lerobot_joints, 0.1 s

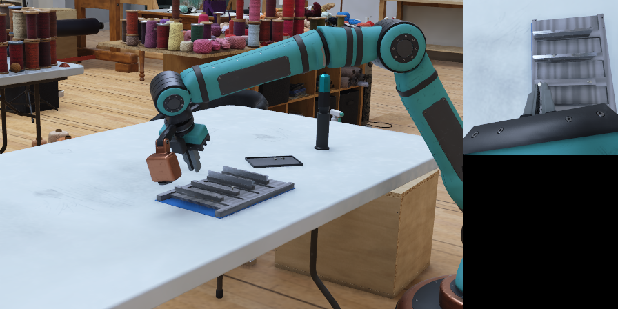R joints -44 28 79 -22 92 -51, 687 491 71, 4 -48 -87, -99 -13 3, 6. Base. Camera -409 1958 572, 54 -80 -25, -83 -56 2
{"j1.pos": -44.2, "j2.pos": 27.6, "j3.pos": 79.0, "j4.pos": -21.8, "j5.pos": 91.8, "j6.pos": -50.9, "grip.pos": 5, "forward.pos": 0.0, "left.pos": 0.0, "turn_left.pos": 0.0}

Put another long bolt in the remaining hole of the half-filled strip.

{"j1.pos": -44.8, "j2.pos": 29.1, "j3.pos": 78.4, "j4.pos": -22.7, "j5.pos": 92.7, "j6.pos": -49.2, "grip.pos": 0, "forward.pos": 0.1, "left.pos": -0.1, "turn_left.pos": 0.0}
